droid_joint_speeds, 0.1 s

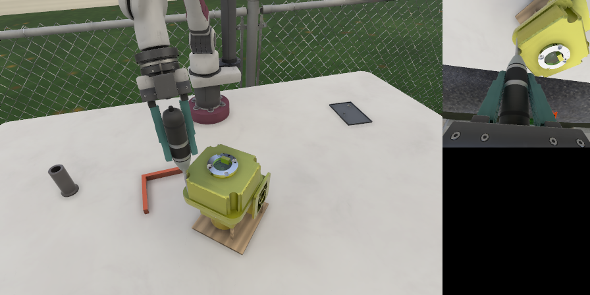R joints 19 28 80 -2 59 -47, 520 -133 265, 42 6 -91, -9 100 2, 35. Camera 866 -125 561, -74 15 -65, 22 97 -4

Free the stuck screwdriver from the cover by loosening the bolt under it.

[0.00, 0.00, 0.00, 0.00, 0.00, 0.00, 1.00]
